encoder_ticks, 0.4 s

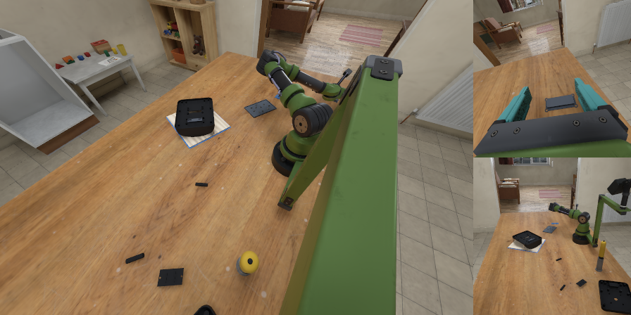R joints 35 82 -71 127 9 -71 -80, -52 -521 63, -10 -92 -37, -99 11 -2, 86. Camera 16 436 537, 29 -51 -81, -87 -49 0
2451,2976,1236,3488,2154,1238,1134,86

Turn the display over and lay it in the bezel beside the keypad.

2470,2996,1245,3479,2186,1220,1124,86
